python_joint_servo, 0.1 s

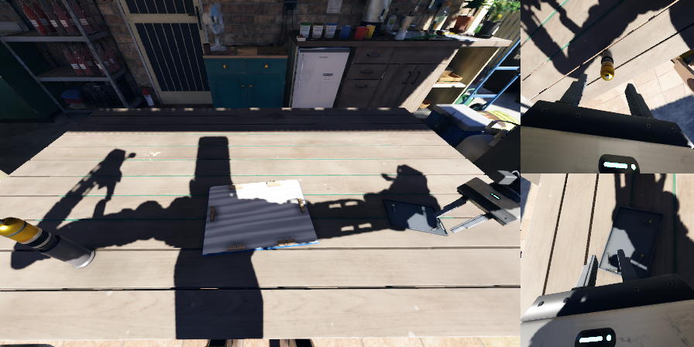R joints 50 64 -56 37 -71 106 -138, 357 -511 42, -20 63 -76, 95 30 0, 36. L joints 124 105 -99 120 -85 115 -27, 257 460 241, -1 0 -100, -69 -72 0, 68. Torso joints 368. Base. Head 1 47. Camera 120 1 481, 68 1 -73, 2 -100 0
right.servo_j([0.871, 1.113, -0.974, 0.649, -1.237, 1.855, -2.402])
right.gripper.move(0.036)
left.servo_j([2.160, 1.833, -1.720, 2.092, -1.489, 2.011, -0.472])
left.gripper.move(0.068)
torso.move(0.368)
base.move(0.000, 0.000, 0.000)
head.move(0.016, 0.821)

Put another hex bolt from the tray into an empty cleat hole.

right.servo_j([0.865, 1.099, -0.977, 0.633, -1.244, 1.847, -2.427])
right.gripper.move(0.018)
head.move(0.016, 0.819)
